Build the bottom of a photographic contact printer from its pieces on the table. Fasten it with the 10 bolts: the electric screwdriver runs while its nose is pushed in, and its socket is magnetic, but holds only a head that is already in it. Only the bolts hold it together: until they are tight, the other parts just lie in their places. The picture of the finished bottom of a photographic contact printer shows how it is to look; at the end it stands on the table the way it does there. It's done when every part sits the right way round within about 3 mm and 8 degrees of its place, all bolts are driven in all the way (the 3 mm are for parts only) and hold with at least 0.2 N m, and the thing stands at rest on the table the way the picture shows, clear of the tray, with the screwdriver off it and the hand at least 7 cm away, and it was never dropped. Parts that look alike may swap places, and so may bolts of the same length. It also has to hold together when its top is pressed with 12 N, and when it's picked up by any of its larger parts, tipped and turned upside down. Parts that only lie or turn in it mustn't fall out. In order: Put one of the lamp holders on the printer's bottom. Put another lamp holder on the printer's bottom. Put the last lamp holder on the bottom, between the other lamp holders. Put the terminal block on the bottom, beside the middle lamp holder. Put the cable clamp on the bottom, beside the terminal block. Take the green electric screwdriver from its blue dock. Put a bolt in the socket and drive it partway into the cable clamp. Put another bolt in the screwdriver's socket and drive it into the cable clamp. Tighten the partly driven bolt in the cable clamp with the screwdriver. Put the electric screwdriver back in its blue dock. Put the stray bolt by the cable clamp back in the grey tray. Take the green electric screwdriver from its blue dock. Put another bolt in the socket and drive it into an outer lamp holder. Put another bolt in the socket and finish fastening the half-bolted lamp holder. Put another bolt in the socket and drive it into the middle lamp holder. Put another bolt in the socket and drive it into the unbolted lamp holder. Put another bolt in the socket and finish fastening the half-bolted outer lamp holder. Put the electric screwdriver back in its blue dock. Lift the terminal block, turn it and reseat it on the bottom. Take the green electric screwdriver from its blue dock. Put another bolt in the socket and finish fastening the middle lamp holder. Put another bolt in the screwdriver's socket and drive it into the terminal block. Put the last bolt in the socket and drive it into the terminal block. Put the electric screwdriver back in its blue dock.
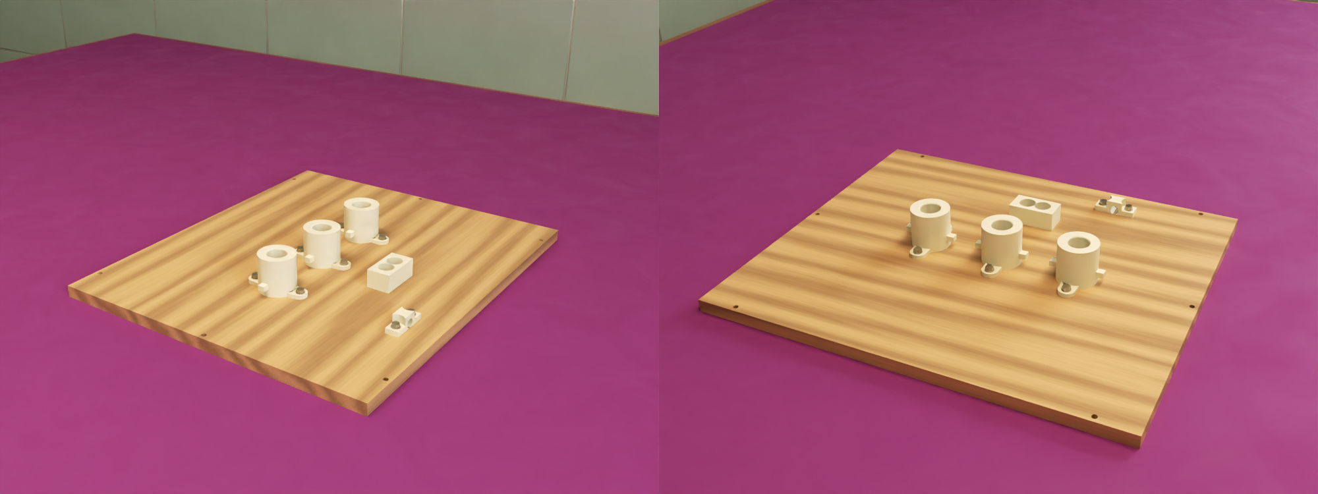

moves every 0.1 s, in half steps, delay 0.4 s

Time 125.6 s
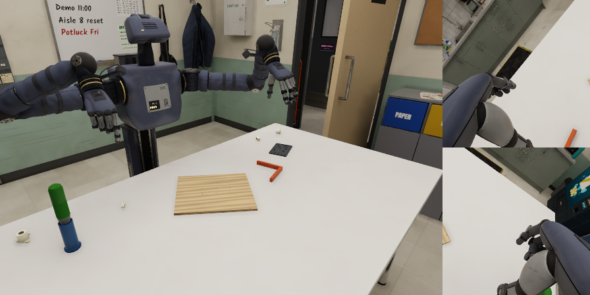C523 R414574445501600504562503421047t515504625i515588625m506544574r490540566l479539559e323557462 L556565509508600499460504592096t515512623i521394624m504394625r487393622l472396602e544564596

R438580480479462502500t500498500i500499500 L483598532499552485500
R439586487475462504500t500512498i501488498m500500498r500500499l500500499 L478594536500550487500
R442588492474462507500t502524495i503476494m500500497r500500497l500500497 L474590541499548489500
R444590495474462507500t502528493i503474493m500500497e479498551 L466584547500546491500
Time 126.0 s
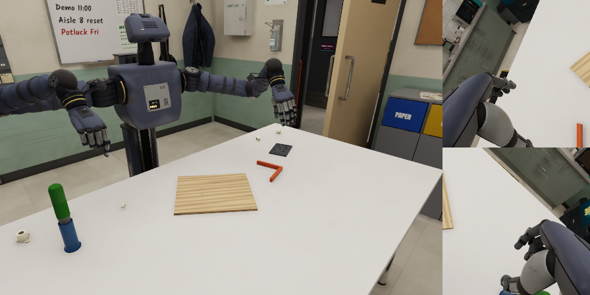C523 R405585439502600501578500437030t515516625i515578625m506544574r490540566l479539559e310555478 L558586510516599494498507600096t515512623i521394624m504394625r487393622l472396602e542575607

R442590496474462507500t499491501i498512502m500500502r500500502l500500501 L459580551500542491500
R438590498474462507500t498481504i497521505m500500502r500500502l500500502 L454576555500540491500
R436592502477462508500m500500502e488518533 L453574556500538491500
R438592503477460508500m500500501r500500501l500500501 L457564552500532491500
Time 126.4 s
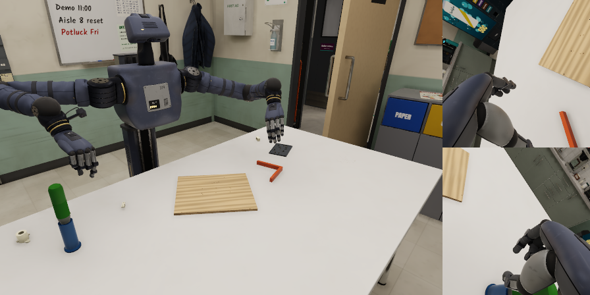C523 R392603435501599485592494462012t516527623i516564623m506544572r490540565l479539558e302552493 L554606517522597485535506593096t515512623i521394624m504394625r487393622l472396602e538582619

R444590504479460507500 L463554542501528493500
R450582503481464507500i500501500 L473538530500520496500
R458566502483470507500 L485522519501512497500
R471546501488478504500 L494510510502506499500
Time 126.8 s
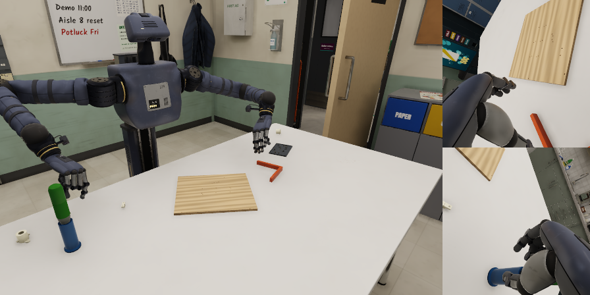C523 R379623435503595468599494489024t515520624i515574625m506543574r490540565l478539559e299553502 L545623528523595478562503579096t515512623i521394624m504394625r487393622l472396602e534581632

R481530503493486504500
R492514502
hold
L500500500
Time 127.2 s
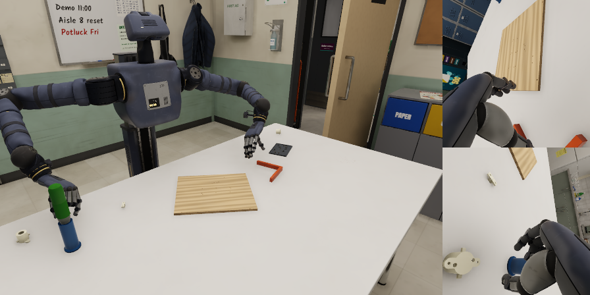C523 R369640435508590456599498516027t515517624i515576625m506543574r490540566l478539559e298563506 L539631535524594474573500568096t515512623i521394624m504394625r487393622l472396602e531580638

hold
hold
hold
hold
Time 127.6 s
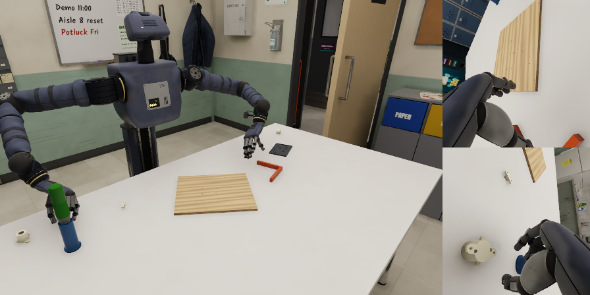C523 R366644435510588454598500522027t515517624i515576625m506543574r490540566l478539559e298566507 L539631535523594475574500568096t515512623i521394624m504394625r487393622l472396602e531580638

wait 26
R497500504503502501500
R493498513507504501500
R488496524512510501500
R481496537517516502500
R477498543522518502500
R476504542522518502500
R480512531519516502500
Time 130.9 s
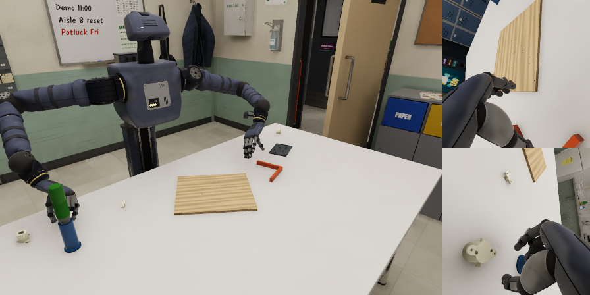C523 R366643436509589456598500520027t515517624i515576625m506543574r490540566l478539559e298565508 L538631535523594475574500568096t515512623i521394624m504394625r487393622l472396602e531580638

R487520518513510502500
R495522507507506501500
R498520501
R499516498
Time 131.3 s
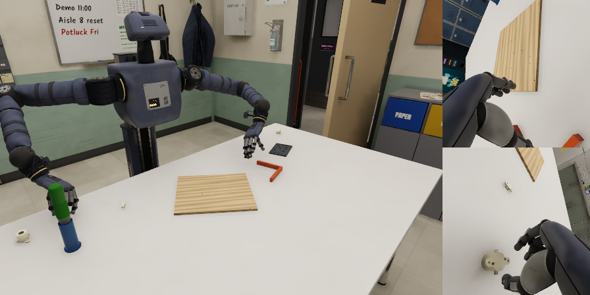C523 R361643445503595468600500508027t515517624i515576625m506543574r490540566l478539559e297559512 L538631535523594475574500568096t515512623i521394624m504394625r487393622l472396602e531580638

R499510498
hold
R500502500
Rt500505500i500496500
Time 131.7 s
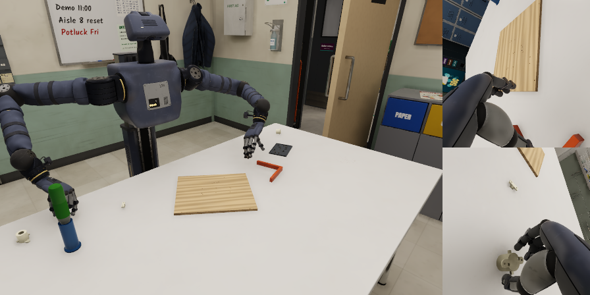C523 R359648448501597474600500502027t515517624i515576625m506543574r490540566l478539559e297559511 L538631535523594475574500568096t515512623i521394624m504394625r487393622l472396602e531580638

Rt500508500i500492500
Rt501505499i501495499m500500499r500501499
Rt501510498i501491498m500500497r500500497l501500498
Rt501513497i501488497m500500497
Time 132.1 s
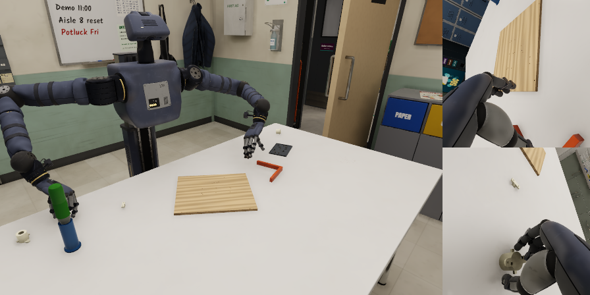C523 R359649447501597474600500503027t515517624i515576625m506543574r490540566l478539559e297559511 L538631535523594475574500568096t515512623i521394624m504394625r487393622l472396602e531580638

Rm500500497r500500497l501500497
Rm500500497r500500497
Ri502490498m500500497r500500497l501500498
R500498500t501510498m500500497r500500497l500500498
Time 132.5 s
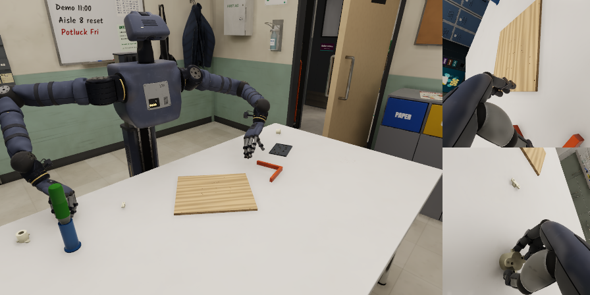C523 R359649447501597474600500503016t515525624i516568624m506543573r490540565l479539559e297559511 L538631535523594475574500568096t515512623i521394624m504394625r487393622l472396602e531580638

R500494500m500500497r500500497l500500498
R500488500t501511498i501490498m500500497l500500498
R500480500m500500497r500501498l500501498
R500474500i501489497m500500497l500501498
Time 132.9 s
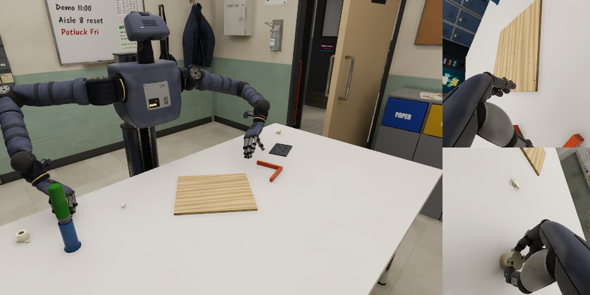C523 R359649447501597474600500503013t515527624i515567624m507544569r490540561l479539556e297559511 L538631535523594475574500568096t515512623i521394624m504394625r487393622l472396602e531580638

R500476500m500501498r499501498
R500484500r499501499l500501499
R500492500m500501499l500501499
Rr500502499
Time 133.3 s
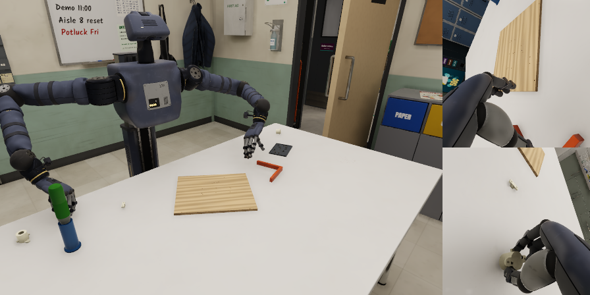C523 R359647447501597474600500503013t515528624i516567625m507544565r491540558l479540553e297558511 L538631535523594475574500568096t515512623i521394624m504394625r487393622l472396602e531580638

Rt501512497i501489498
hold
hold
hold
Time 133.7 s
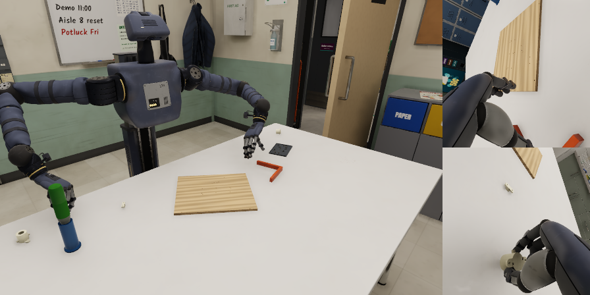C523 R359643447501597474600500503013t515528624i516566625m507545563r490541557l478541552e297557513 L538631535523594475574500568096t515512623i521394624m504394625r487393622l472396602e531580638

Ri502489497
hold
Rt500511497
hold
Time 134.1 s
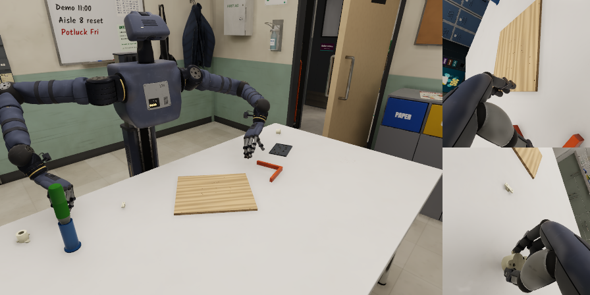C523 R359643447501597474600500503012t515528624i515566625m507545563r490543556l478541551e297557513 L538631535523594475574500568096t515512623i521394624m504394625r487393622l472396602e531580638

Li499500500m500508500r500502501
Rt501511497 Li497500500m500530494r500525500l501510505
Li495500500m501553474r501555484l504540505
Li495500500m502550454r502558458l507562483
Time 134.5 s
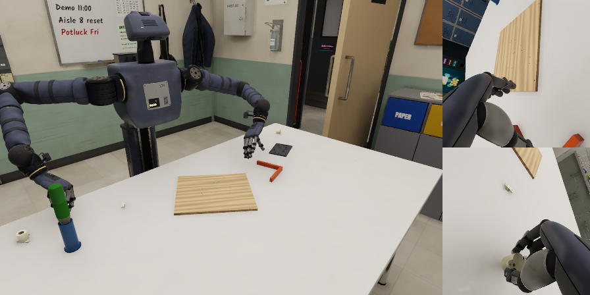C523 R359643447501597474600500503012t515528624i516566625m507545563r490543556l478541551e297557513 L538631535523594475574500568096t515512623i521394624m504394625r487393622l472396602e531580638

Lm502528458r502536447l506550456
Ll503522457
Ll500501478
Lr500500496l500500494
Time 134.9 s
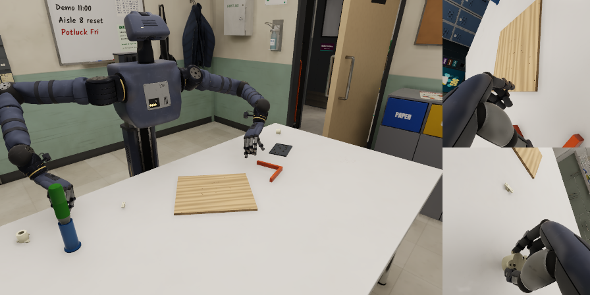C523 R359643447501597474600500503012t515529624i516566625m507545563r490543556l478541551e297557513 L538631535523594475574500568080t515512623i517395624m505440608r488438613l475425609e531580638

Lm500500499l501500498
Ll501500498
Rt502510498
Ll500500498
